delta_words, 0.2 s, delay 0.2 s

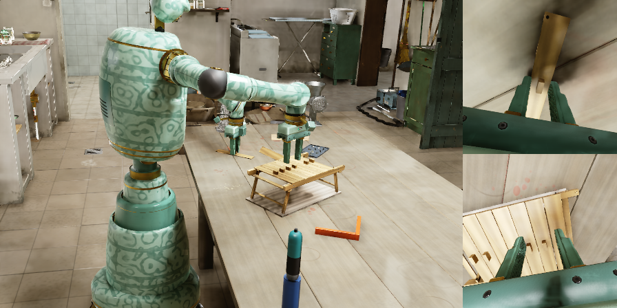R 215 569 1563, 0 100 0, -75 0 -66, 44. L 33 730 2077, 0 100 0, 50 0 87, 27. Base. Camera 1507, 1 34 94, 100 -2 0

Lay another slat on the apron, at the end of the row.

R right 0 tipaway 0 L right 0 tipaway 0 close 26
